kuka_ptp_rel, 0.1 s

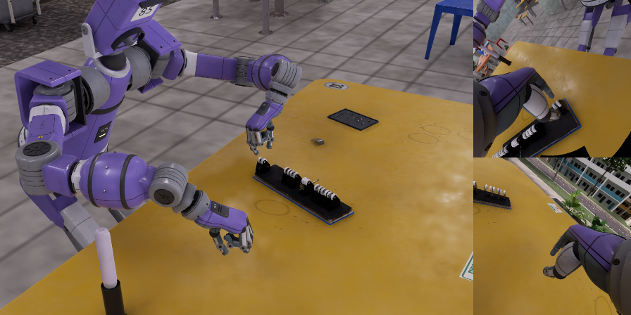R joints 120 53 -86 76 100 -47 -11, 668 -254 101, 6 13 -99, 87 49 11, 17, tips 15 24 125, 15 70 125, 6 43 74, -10 40 66. L joints 93 54 -47 103 104 -94 -70, 468 200 89, 12 5 -99, 39 92 9, 17, tips 15 -24 124, 15 -69 126, 7 -43 74, -10 -40 66. Torso joints 292. Base. Camera 1268 -1135 905, -49 73 -48, 84 54 -3

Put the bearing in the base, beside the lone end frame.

R: PTP_REL {A1 -0.07, A2 0.00, A3 -0.01, A4 -0.01, A5 0.01, A6 0.05, A7 -0.03}
R: GRIP(16.6)
L: PTP_REL {A1 0.88, A2 -0.71, A3 -0.50, A4 -5.43, A5 1.21, A6 -4.46, A7 -8.63}
L: GRIP(18.8)
